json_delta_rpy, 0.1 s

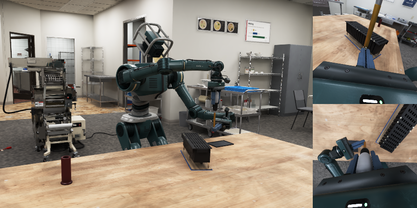R 551 39 291, 0 -1 -100, 0 -100 1, 35. L 548 49 126, 9 -97 -21, -100 -9 0, 2. Base. Camera 1454 -1353 502, -70 70 -14, 71 71 2

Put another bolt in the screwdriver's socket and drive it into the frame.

{"right": {"position": {"x": -0.2, "y": 0.6, "z": -0.4}, "grip": 0.00}, "left": {"grip": 0.04}}
